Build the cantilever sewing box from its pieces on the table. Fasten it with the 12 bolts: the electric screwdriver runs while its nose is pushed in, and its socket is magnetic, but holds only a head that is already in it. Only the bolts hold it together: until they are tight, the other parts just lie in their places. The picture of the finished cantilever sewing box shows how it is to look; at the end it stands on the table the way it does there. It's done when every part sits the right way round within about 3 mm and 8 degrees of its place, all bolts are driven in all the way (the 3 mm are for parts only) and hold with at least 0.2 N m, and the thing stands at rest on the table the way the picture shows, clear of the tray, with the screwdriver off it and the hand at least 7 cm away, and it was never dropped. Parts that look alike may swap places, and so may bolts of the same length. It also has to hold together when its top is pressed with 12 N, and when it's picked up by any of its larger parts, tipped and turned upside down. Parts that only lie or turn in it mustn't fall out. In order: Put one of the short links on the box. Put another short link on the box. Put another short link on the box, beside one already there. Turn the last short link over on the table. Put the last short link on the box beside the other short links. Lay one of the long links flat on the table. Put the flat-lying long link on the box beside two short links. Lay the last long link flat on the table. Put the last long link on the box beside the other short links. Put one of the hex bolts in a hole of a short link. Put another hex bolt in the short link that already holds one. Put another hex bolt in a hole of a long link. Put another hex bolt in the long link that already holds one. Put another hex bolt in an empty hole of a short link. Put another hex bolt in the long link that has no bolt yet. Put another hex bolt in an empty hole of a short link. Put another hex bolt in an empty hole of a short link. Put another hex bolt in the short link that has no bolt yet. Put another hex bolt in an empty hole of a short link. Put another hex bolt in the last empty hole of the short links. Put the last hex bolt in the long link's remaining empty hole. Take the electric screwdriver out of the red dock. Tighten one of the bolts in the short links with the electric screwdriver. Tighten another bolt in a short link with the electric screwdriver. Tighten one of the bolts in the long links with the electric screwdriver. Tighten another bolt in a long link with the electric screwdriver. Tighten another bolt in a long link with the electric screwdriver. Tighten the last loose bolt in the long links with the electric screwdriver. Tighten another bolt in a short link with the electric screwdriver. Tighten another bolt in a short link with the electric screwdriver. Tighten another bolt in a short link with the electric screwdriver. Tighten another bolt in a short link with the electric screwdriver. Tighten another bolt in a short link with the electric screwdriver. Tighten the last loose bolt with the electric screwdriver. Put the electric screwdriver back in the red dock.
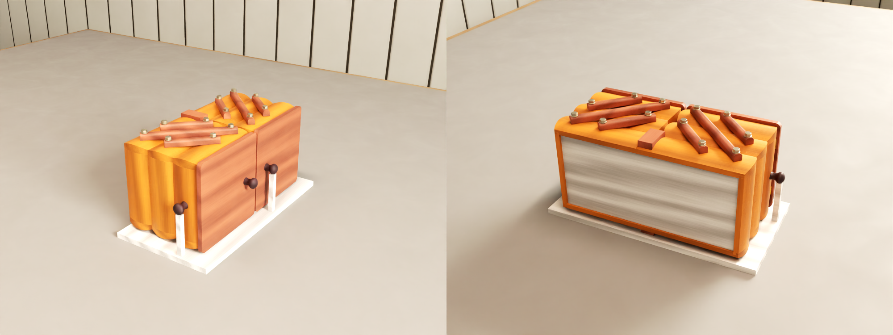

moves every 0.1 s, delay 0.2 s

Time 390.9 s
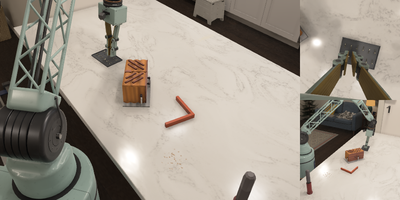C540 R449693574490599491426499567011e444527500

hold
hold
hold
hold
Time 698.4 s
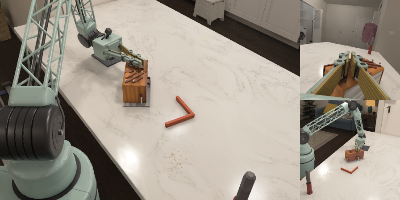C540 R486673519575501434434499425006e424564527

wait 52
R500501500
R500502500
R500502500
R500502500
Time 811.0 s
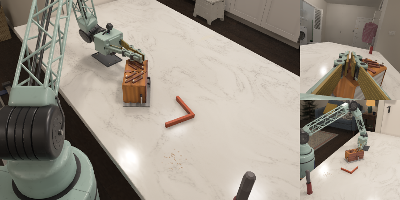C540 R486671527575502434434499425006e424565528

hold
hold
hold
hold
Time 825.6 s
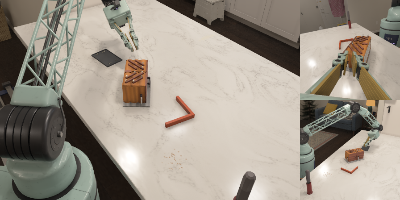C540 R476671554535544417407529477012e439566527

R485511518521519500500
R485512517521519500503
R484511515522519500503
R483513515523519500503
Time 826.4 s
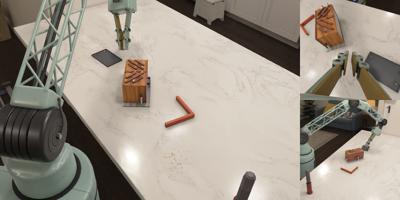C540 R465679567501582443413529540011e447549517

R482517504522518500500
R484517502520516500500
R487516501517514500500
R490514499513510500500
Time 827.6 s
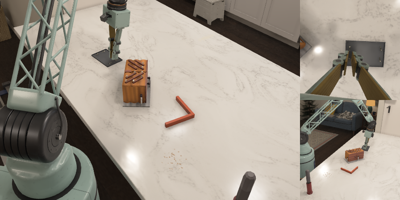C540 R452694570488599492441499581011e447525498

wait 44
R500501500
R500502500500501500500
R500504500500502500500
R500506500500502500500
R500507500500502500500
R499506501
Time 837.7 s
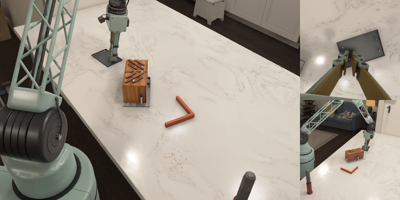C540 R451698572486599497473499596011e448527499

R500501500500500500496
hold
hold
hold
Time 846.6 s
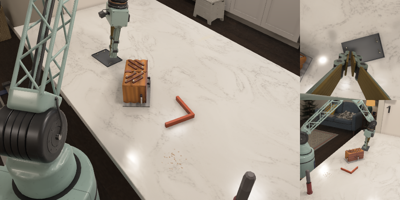C540 R452689569484598488464506593007e449525498

R511474480481481504500
R512477478480480504500
R512479477479480504500
R511481478479479503500
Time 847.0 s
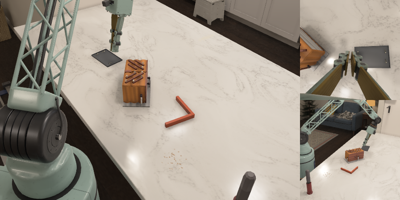C540 R455679563486593467444520580007e449528500

R512483478479479503500
R511484478479479503500
R512487478479480503500
R511488479478480503500
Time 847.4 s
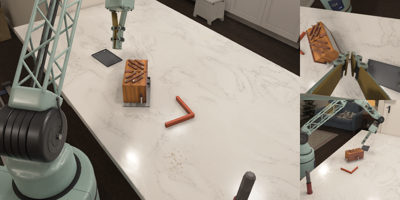C540 R461669552497579438420535549007e446539509

R511489479478479503500
R511491479479479503500
R511492479480479502500
R511493479480479502500
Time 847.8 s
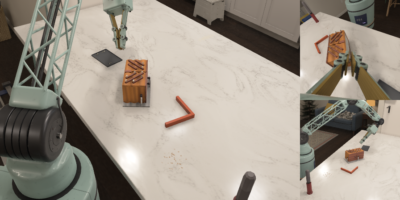C540 R465665545511562422409539518007e443545515

R510495479480479502500
R511497479480479503500
R511499479480479503500
R512501480480478503500
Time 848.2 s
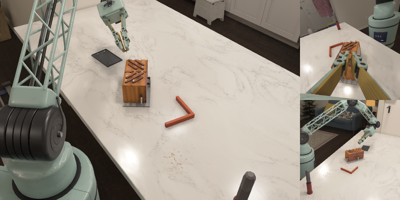C540 R470662534536539415408533477007e433551519

R511504480481479503500
R510507481483480503500
R509510483485482503500
R507511486487485503500
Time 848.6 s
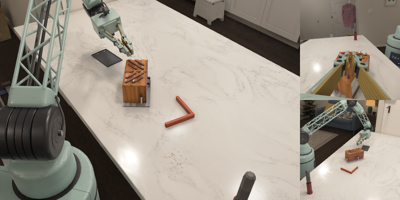C540 R475663525559519421419517444007e424554521

R506512490490489502500
R504510493494493501500
R502509496497495501500
R501507498
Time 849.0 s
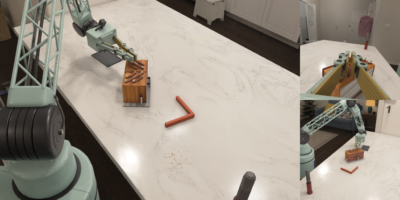C540 R478667520572508431431504428007e420556523

R500504499
R500502500500500501500
R500500500
hold
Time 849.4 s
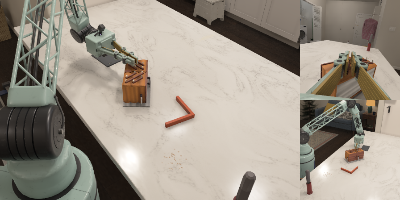C540 R478670519575507434434502425007e418558524

hold
hold
hold
hold
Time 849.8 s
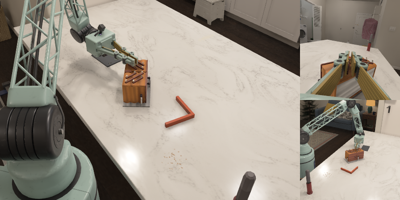C540 R478670519575507434434501425007e418558524

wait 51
R500500500499500500500
R500500500499500499500
R500500500499500499500
hold
hold
hold
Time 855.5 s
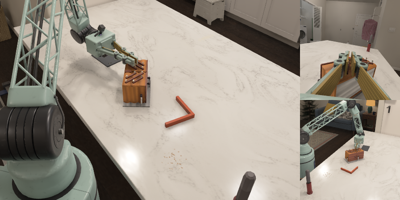C540 R478670519575505434434501425007e418559524

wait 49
R500501500
R500502500
R500502500
R500502500
R500502500
R500502500
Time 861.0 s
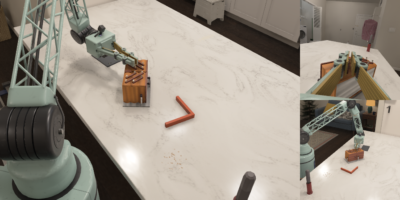C540 R478671519575505434434501425007e418560525

hold
hold
hold
hold
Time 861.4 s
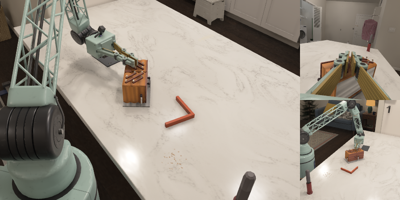C540 R478672519575505434434501425007e418560525

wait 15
R500500500500500501500
hold
R500500500501500501500
hold
hold
hold
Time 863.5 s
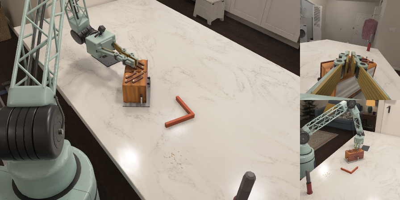C540 R478672519575507434434500425007e418559524

hold
hold
hold
hold
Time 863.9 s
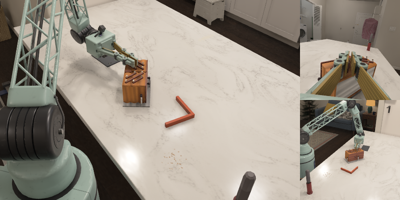C540 R478672519575507434434501425007e418559524

hold
hold
hold
hold
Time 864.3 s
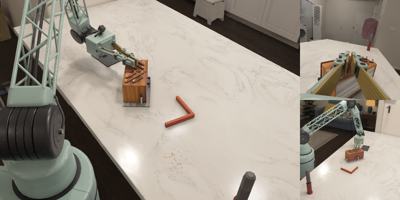C540 R478672519575507434434501425007e418559524

hold
hold
hold
hold
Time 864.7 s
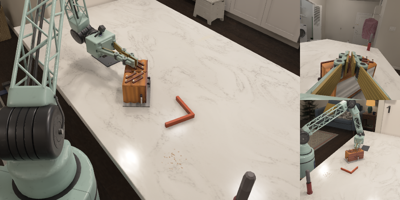C540 R478672519575507434434501425007e418559524

hold
R500501500
R500502500
R500502500
R500502500
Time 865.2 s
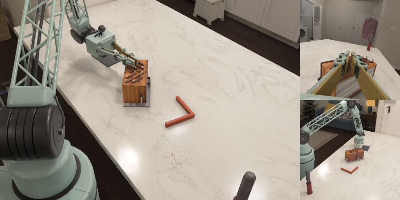C540 R478672519575507434434501425007e418559524

R500502500
R500502500
R500502500
hold
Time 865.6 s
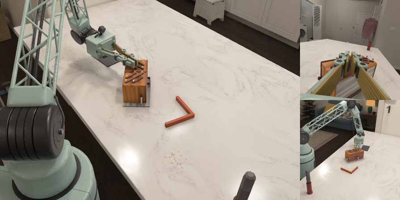C540 R478673519575507434434501425007e418560525

R500501500
hold
hold
hold
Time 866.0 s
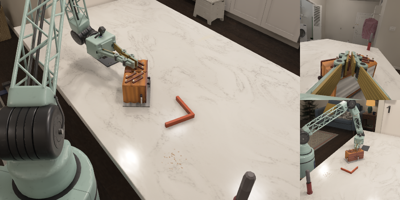C540 R478673519575507434434501425007e418560525

hold
hold
hold
hold
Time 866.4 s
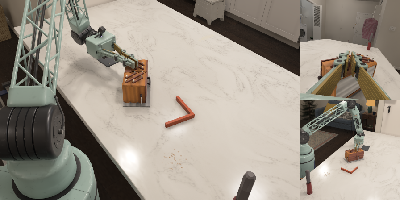C540 R478673519575507434434501425007e418560525

hold
hold
hold
hold
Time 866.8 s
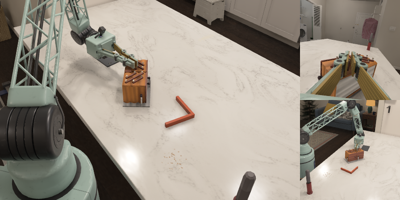C540 R478673519575507434434501425007e418560525

hold
hold
hold
hold
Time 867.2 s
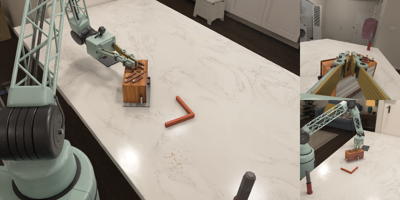C540 R478673519575507434434500425007e418560525

hold
hold
R500500500500500500507
hold
hold
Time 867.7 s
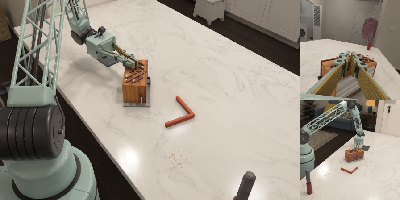C540 R478673519575507434434500425007e418560525

hold
hold
hold
hold
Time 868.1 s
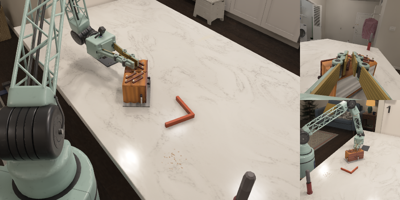C540 R478673519575507434434500425014e418560525

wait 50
R500499500
R500498500
R500497500
R500495500
R499492501500499501500
